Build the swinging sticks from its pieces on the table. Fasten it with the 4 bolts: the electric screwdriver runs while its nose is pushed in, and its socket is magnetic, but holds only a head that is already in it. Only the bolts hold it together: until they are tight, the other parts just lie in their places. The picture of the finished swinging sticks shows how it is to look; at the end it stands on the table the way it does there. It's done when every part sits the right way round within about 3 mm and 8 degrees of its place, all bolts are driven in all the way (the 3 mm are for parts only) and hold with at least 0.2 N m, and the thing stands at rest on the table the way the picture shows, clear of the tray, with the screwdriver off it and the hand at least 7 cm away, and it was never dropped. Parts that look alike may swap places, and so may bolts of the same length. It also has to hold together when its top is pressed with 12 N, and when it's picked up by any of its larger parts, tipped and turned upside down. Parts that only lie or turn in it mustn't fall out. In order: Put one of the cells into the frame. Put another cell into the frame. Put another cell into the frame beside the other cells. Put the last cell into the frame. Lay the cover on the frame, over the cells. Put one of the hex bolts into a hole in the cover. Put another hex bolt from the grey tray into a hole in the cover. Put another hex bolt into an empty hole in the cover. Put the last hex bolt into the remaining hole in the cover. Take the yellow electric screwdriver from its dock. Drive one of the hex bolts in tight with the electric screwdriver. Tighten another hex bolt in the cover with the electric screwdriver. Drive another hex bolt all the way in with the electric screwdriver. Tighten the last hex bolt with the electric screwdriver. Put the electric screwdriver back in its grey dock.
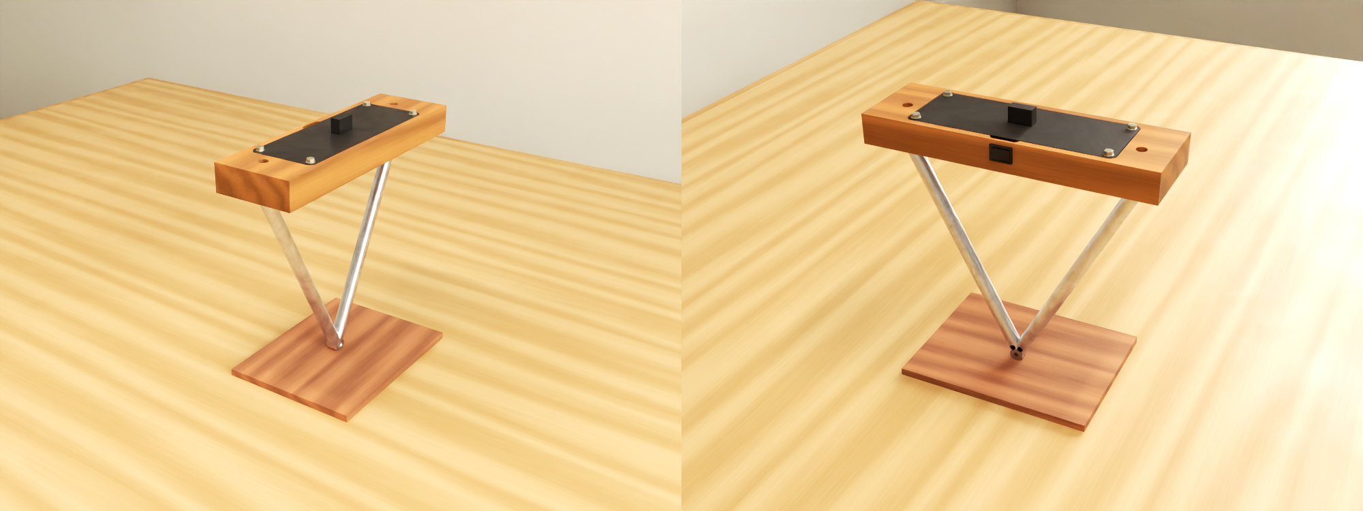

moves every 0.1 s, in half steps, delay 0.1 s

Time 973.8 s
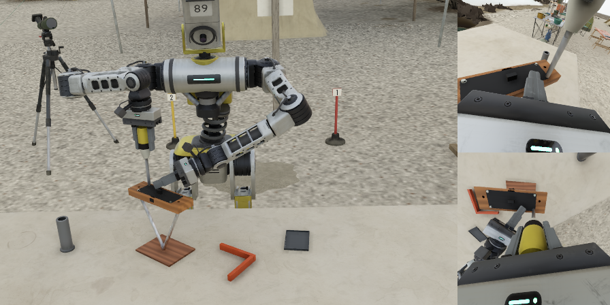C522 R426648630500600500407500538038e365604668 L430677623408530475474501597000e544626645

hold
hold
R500512500
hold
hold
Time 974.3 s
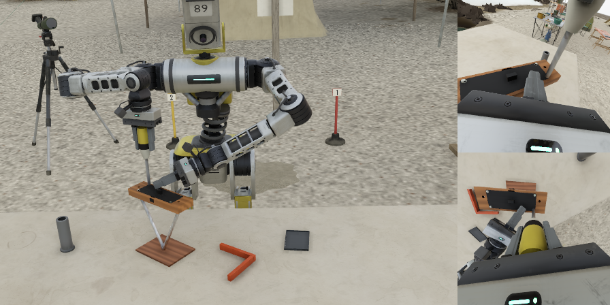C522 R426648630500600500407500538038e365604668 L430677623408530475474501597000e544626645

hold
hold
hold
R499512498
hold
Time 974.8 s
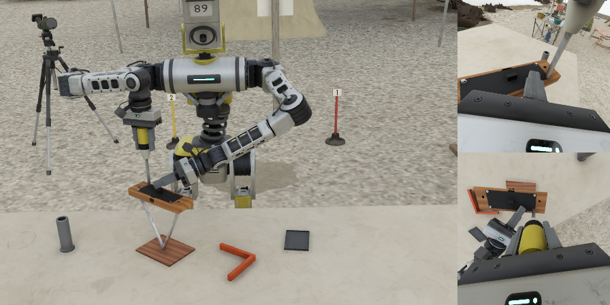C522 R426649630500600500407500538038e365604668 L430677623408530475474501597000e544626645

hold
hold
hold
hold
R500512500
